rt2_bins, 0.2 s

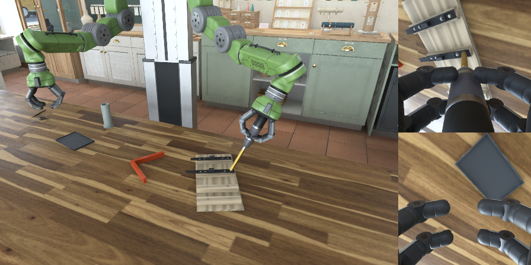R 494 -299 171, 0 -1 -100, -42 91 -1, 26, tips 18 -21 131, 18 21 131, -18 21 130, -18 -21 130. L 529 493 140, 23 -41 -88, 14 91 -38, 13, tips 19 15 129, 18 -14 130, -18 -9 128, -18 11 129. Base. Camera 1371 530 589, -86 -21 -46, -23 97 -1

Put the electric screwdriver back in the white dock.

0 128 128 128 128 128 128 202 128 128 128 128 128 128 128 128 128 128 128 128 127 130 137 128 128 128 255 128 128 128 128 128 128 128 128 128 128 128 128 128 128 128
